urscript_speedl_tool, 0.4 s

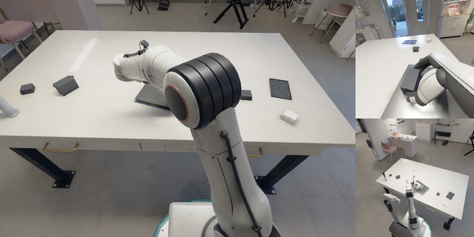R 8 534 654, 21 77 61, 95 0 -32, 79, tips 21 21 177, 33 121 178, 9 122 177, -14 61 79, -31 60 72. Base. Head 0 50. Camera 592, 0 77 64, 100 0 0

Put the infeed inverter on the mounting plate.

speedl(in_tool([0.000, 0.001, 0.001, 0.00, 0.00, 0.00]), a=5)
rq_move(103)
set_thumb([-0.010, -0.105, 0.025])
set_index([0.005, 0.065, 0.005])
set_middle([0.002, 0.047, 0.008])
set_ring([0.000, 0.000, 0.000])
set_little([0.000, 0.000, 0.000])
set_base([0.000, 0.000, 0.000])
set_head([0.00, 0.00])
